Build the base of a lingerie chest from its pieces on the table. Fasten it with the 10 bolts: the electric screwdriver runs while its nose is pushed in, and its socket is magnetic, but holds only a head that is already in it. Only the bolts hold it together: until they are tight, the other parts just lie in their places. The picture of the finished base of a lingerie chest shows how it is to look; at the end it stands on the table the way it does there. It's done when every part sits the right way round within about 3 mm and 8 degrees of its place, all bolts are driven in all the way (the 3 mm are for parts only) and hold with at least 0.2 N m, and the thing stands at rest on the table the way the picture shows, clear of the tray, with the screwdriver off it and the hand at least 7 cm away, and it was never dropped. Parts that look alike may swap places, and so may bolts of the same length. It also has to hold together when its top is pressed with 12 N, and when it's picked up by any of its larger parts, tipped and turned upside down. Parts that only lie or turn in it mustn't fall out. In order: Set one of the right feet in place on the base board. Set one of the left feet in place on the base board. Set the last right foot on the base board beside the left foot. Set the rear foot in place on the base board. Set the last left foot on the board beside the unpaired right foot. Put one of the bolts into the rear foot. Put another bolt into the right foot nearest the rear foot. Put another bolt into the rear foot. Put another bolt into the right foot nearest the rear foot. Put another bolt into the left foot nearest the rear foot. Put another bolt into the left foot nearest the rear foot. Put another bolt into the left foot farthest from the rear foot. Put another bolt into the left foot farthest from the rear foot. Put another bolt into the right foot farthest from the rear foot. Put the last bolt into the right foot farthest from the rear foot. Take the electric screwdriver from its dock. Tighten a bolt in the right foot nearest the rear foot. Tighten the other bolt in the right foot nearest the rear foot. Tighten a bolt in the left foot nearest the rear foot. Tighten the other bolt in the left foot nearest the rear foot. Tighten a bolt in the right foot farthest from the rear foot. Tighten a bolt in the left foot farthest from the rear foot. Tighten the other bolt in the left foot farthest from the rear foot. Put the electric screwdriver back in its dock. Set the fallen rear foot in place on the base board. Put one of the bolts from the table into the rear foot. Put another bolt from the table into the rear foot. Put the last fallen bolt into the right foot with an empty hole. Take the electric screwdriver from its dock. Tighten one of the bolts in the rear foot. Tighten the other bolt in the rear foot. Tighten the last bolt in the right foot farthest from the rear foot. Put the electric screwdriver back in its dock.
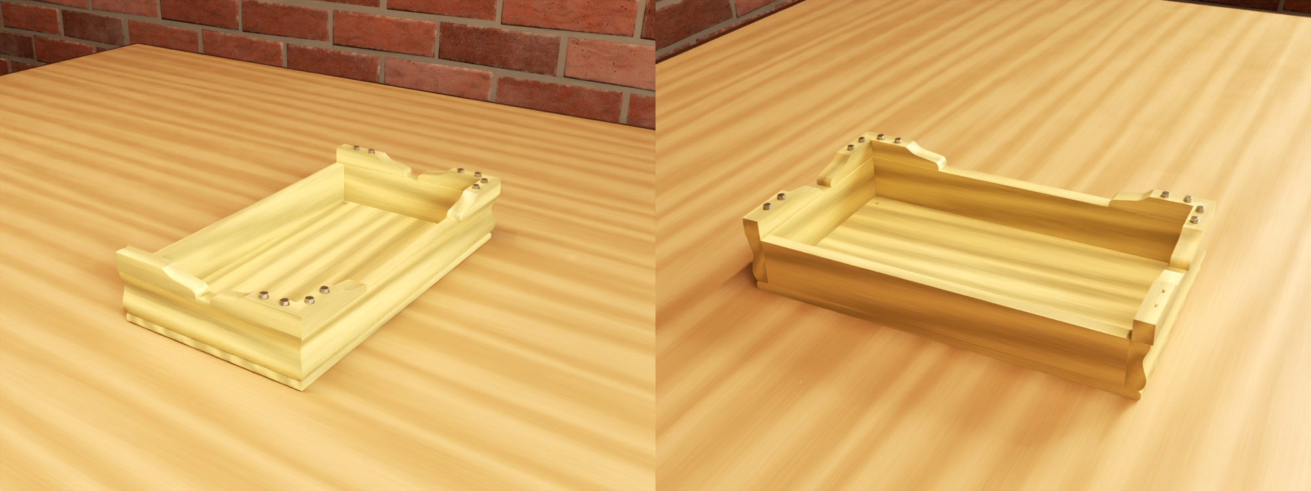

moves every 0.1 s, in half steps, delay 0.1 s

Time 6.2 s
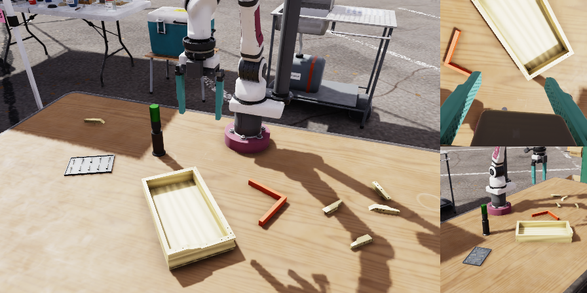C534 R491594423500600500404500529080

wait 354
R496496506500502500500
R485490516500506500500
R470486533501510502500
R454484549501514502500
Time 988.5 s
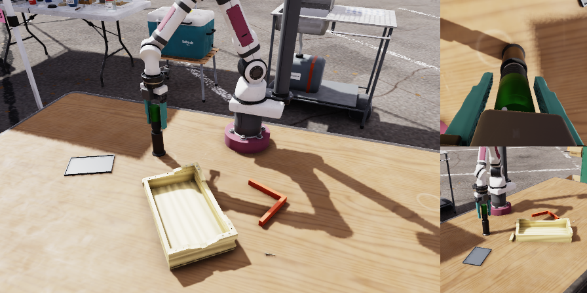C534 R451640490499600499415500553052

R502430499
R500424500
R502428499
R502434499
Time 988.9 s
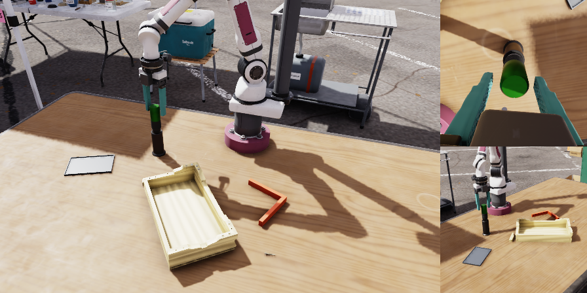C534 R451626490499600499415499553052

R499446498
R500460500
R500478500
hold
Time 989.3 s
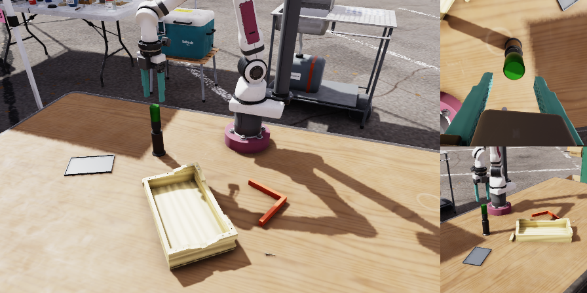C534 R451615490499600500415500553052

hold
hold
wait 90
R499496492500502500500
R497492475497508499500
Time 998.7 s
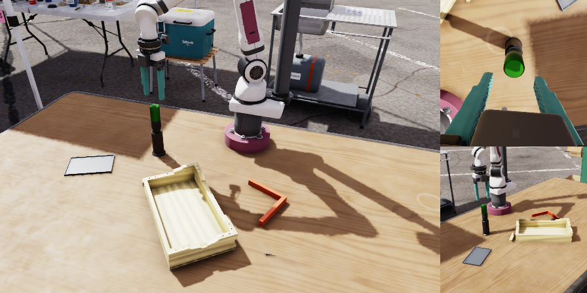C534 R451614490500600500415500553052

R494490455497516499500
R491494435497524499500
R489508419496530500471
R487524409495536498500
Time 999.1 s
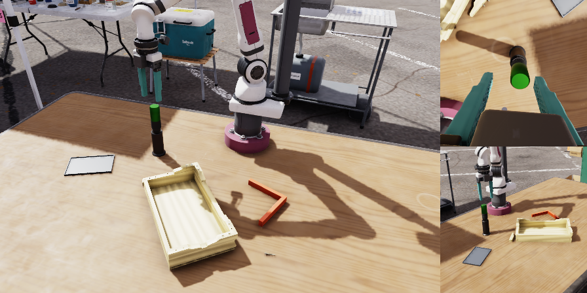C534 R450612482500600499421501561052

R487542409495538498500
R488556417493536498500
R489570425493536498500
R490580433493538498500
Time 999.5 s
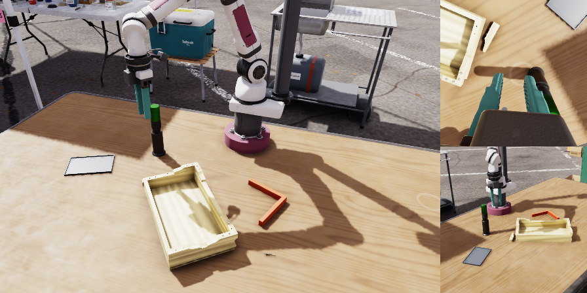C534 R447620464501600496439504579023

R492590445493538498500
R494596455492536496500
R496594465494534496500
R495584476495530498500
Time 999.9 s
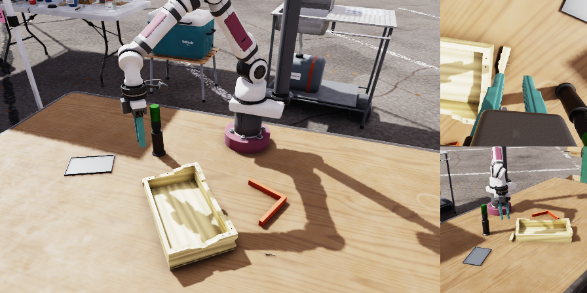C534 R445638453503600492462508592023

R496566484496522500500
R499546492496514501500
R499526496
R499512498498502501500
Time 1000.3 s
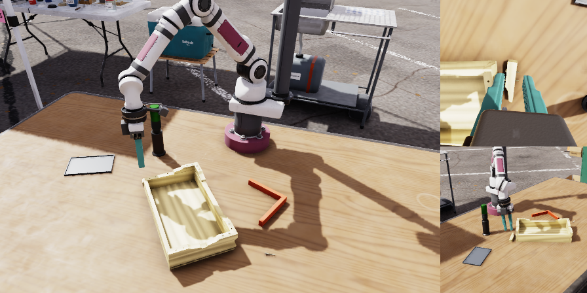C534 R444652449503599490478511597023

hold
hold
hold
hold
hold
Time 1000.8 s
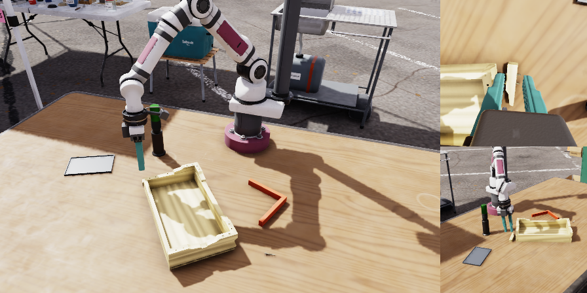C534 R444653449502599489478511597023

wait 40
R500504500
R501512497
R500520496
R500528496
R500532496
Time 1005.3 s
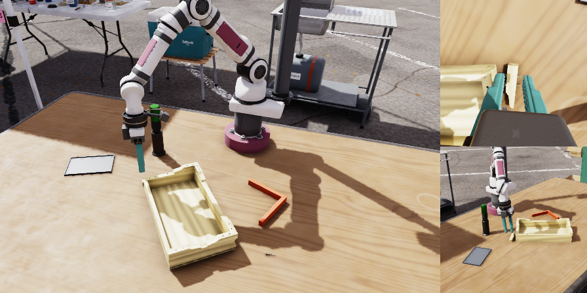C534 R444655448502599489478511597023

R500534496
R500534496
R501534497
R501528497
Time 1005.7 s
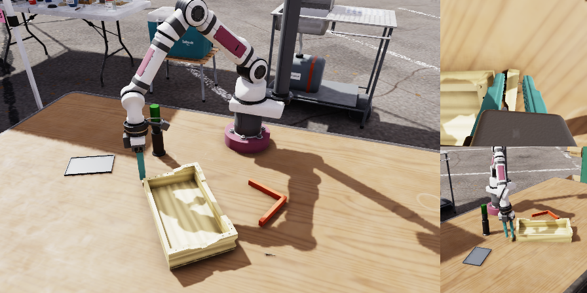C534 R445662447503599489478511597023

R501524497
R499516498
R500510500
hold
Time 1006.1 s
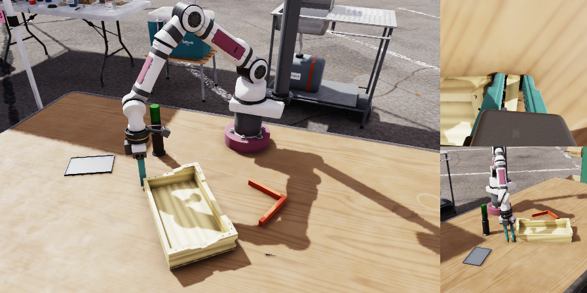C534 R445667447502599489478511597023

hold
R499498498500500500477
hold
R500500500
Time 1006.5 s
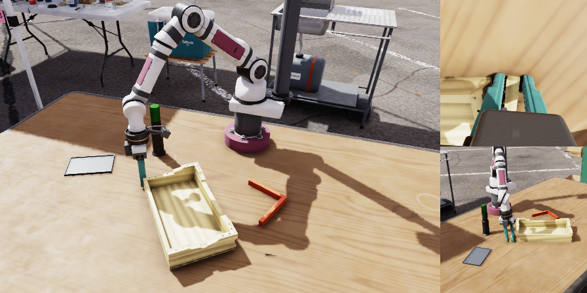C534 R445668447502599489478511597023

hold
hold
hold
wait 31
R500494500
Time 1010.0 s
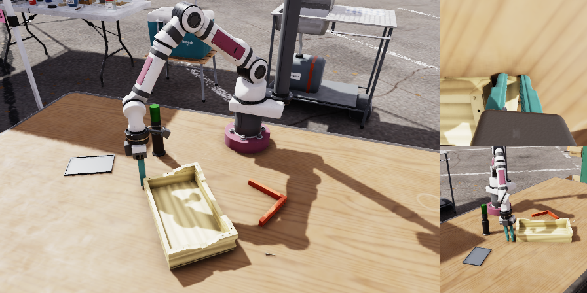C534 R445668447502599489478511597015

R500486500
R499474503
R500464504
R498458505500504500500
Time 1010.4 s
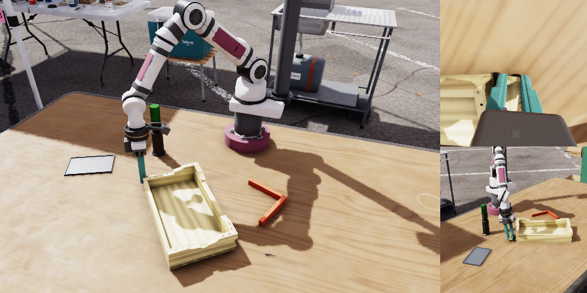C534 R445664447502599489478511597015

R498460505501512497500
R495466504500524496500
R493474503500538494500
R490484502501554491500
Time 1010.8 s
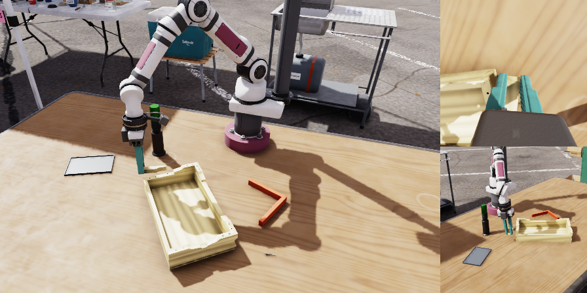C534 R444656448502599488490512599015

R488492502501566491500
R486498503500570489500
R485502501500572489500
R485504501502574489500
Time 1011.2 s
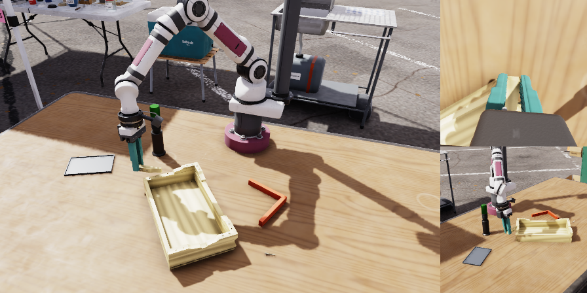C534 R441655449504599487536511593015

R486506503502574489500
R486506503502574489500
R486508503503574490500
R487510500503574490500
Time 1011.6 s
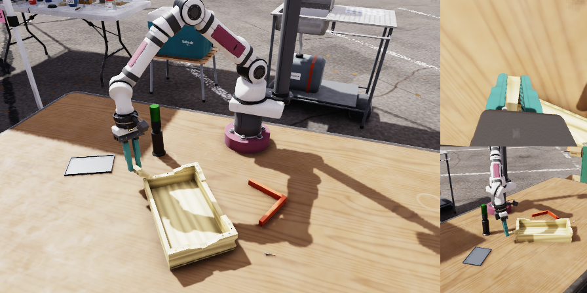C534 R438656450506599486579504561015

R489510500502574489500
R492510501503574486500
R492512501504572488500
R492512501504572488500
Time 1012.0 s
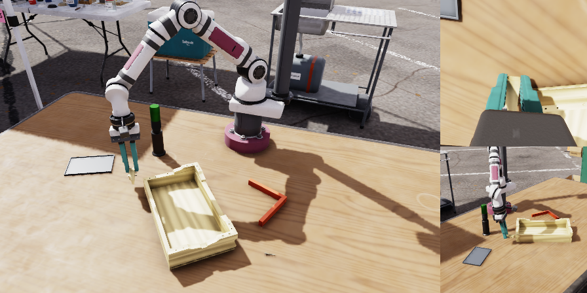C534 R437658450507599485599495513015

R492514501504574488500
R494514500504574488500
R494514502506574487500
R496514501505572485500
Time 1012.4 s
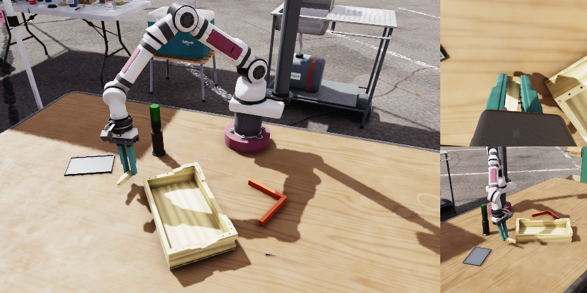C534 R435661450508598484591487462015

R496514500505568485500
R497514499505560490500
R500516500504548492500
R500514500502532495500
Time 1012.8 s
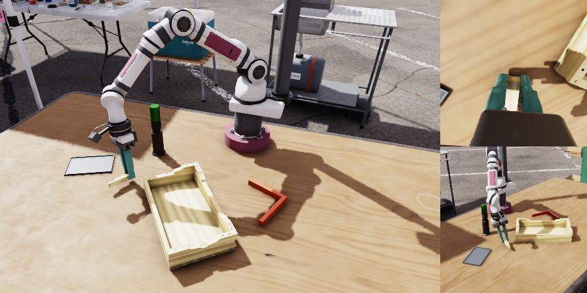C534 R435664450509598483563481425015

R498510501500518496500
R500506500498508494500
R500502500491506493500
R500498500485506489500
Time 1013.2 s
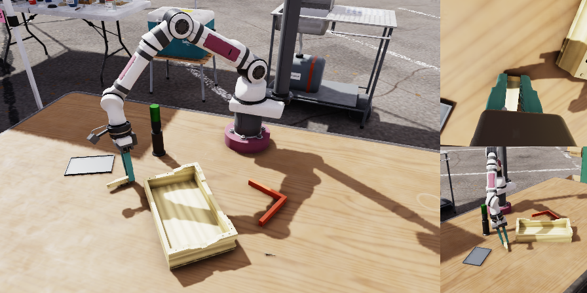C534 R435666450511598481553478418015

R501496497478508482500
R501496497475510479500
R499496498474510478500
R499494498474510478500
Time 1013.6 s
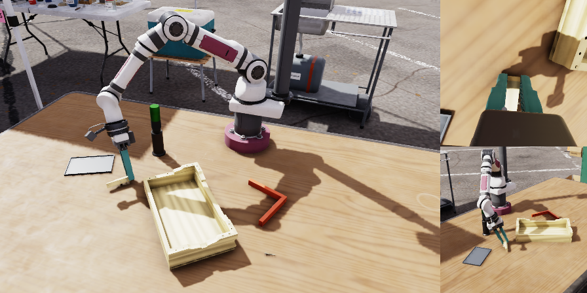C534 R435665450521592466544460419015

R499494498476512477500
R499494496476512477500
R499492496476512475500
R497492499478510474500
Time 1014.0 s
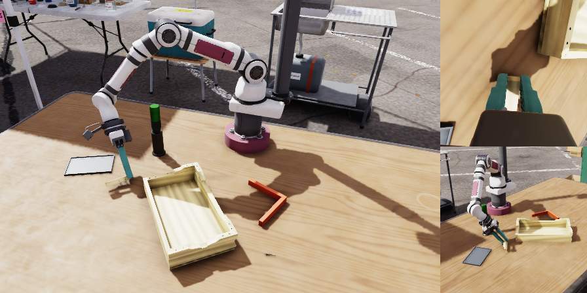C534 R435664449532580449529441425015

R498492501478510474500
R498492501478510474500
R497492499479510472500
R497492499481510471500
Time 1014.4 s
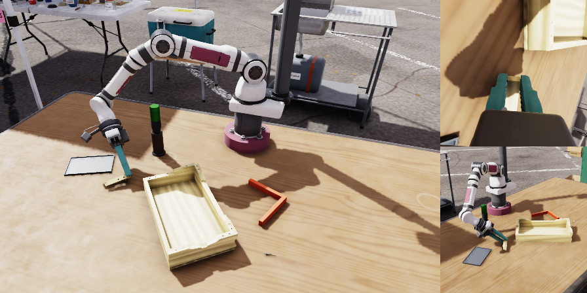C534 R434662449541564435512426434015

R497492499481508473500
R498494501483508477500
R498496501487506482500
R498498501492504490500
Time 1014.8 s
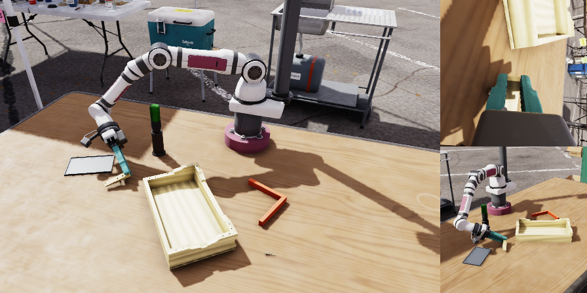C534 R434661449548547426494417444015

hold
R500500500
hold
hold
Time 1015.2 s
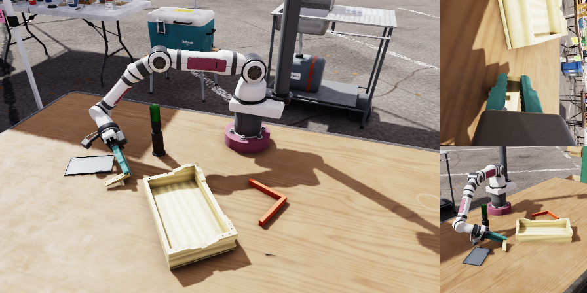C534 R434660449548544424491416446015

hold
hold
R500500500499500498500
hold
hold
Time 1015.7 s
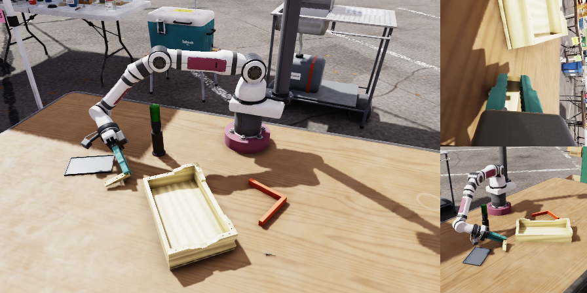C534 R434660449548544424491416446015

hold
hold
hold
hold
hold
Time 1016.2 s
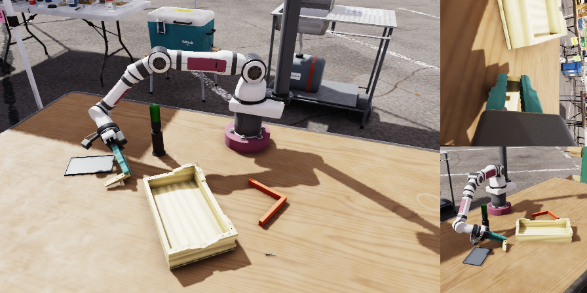C534 R434660449548544424491416446015

hold
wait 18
R501498497
R501496497
R499494498
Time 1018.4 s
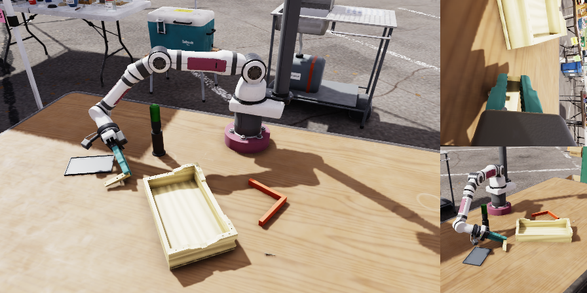C534 R434660449548543424491416446015

R499494498
R499496496
hold
R497500497
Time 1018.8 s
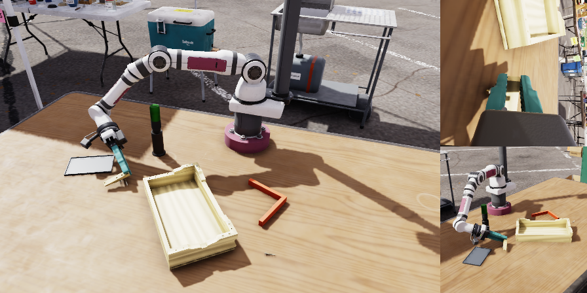C534 R434659448548544424491416446015

R493500498
R490500497
R490500495
R490500495
